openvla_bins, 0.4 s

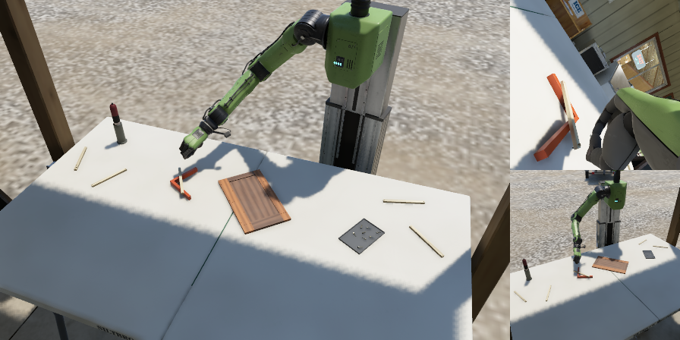R -288 -51 1789, -51 68 53, -45 31 -84, 0, tips 18 39 106, 19 52 108, 6 43 69, -10 41 60. Base. Camera 1197, -1 -76 -65

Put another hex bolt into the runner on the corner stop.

124 151 97 162 82 138 0 128 128 128 128 128 128 128 128 128 128 128 128 128 128 128
